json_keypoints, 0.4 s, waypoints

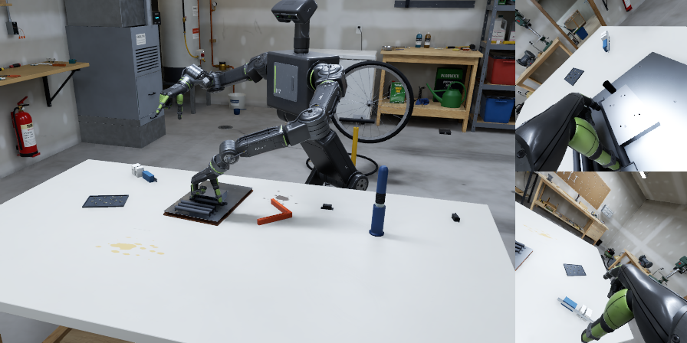R 520 -239 1018, 33 9 -94, 91 24 34, 72, tips 15 -12 123, 15 106 123, 6 43 75, -10 40 66, -21 39 59. L 566 158 800, 1 -1 -100, -56 83 -1, 67, tips 15 12 123, 16 -97 126, 6 -44 75, -10 -41 66, -21 -39 60. Base. Camera 1229 1495 1476, -52 -78 -36, -83 55 0
{"right": {"points": [480.8, -250.4, 1130.4, 478.7, -250.5, 1002.0, 562.1, -228.3, 1033.4], "thumb": [15.1, -12.4, 122.9], "index": [15.0, 105.7, 123.4], "middle": [5.9, 43.3, 74.6], "ring": [-9.8, 40.0, 65.8], "little": [-21.4, 39.3, 59.4]}, "left": {"points": [565.1, 159.1, 919.6, 541.6, 193.8, 799.0, 590.1, 121.5, 800.2], "thumb": [15.2, 11.9, 123.1], "index": [15.7, -96.8, 126.0], "middle": [6.0, -43.7, 74.5], "ring": [-9.7, -40.6, 66.1], "little": [-21.4, -39.0, 59.8]}, "base": [0.0, 0.0, 0.000]}

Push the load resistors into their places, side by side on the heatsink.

{"right": {"points": [481.0, -250.4, 1130.8, 478.2, -250.8, 1002.2, 562.0, -227.7, 1033.5], "thumb": [14.8, -12.5, 123.2], "index": [15.1, 107.2, 122.8], "middle": [5.9, 43.2, 74.5], "ring": [-9.9, 40.3, 65.8], "little": [-21.2, 39.1, 58.9]}, "left": {"points": [563.6, 157.8, 920.3, 540.4, 192.3, 799.8, 588.3, 120.4, 800.9], "thumb": [15.4, 11.8, 122.8], "index": [16.1, -97.6, 125.8], "middle": [6.0, -43.7, 74.4], "little": [-21.0, -39.1, 59.1]}, "base": [-0.4, 0.4, 0.000]}
